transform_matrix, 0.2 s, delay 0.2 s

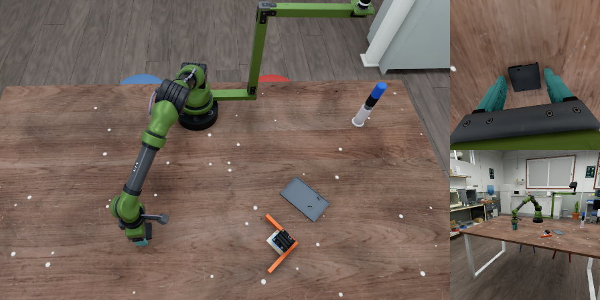R 476 -173 16, -1 0 -100, 100 9 -1, 70. Camera 773 56 1013, -51 4 -86, 4 100 2
matrix: -0.095 0.995 -0.006 0.476 0.996 0.095 0.004 -0.173 0.005 -0.006 -1.000 0.016; gripper: 0.070

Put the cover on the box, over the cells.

matrix: -0.094 0.996 -0.005 0.476 0.996 0.095 0.004 -0.173 0.004 -0.005 -1.000 0.014; gripper: 0.064
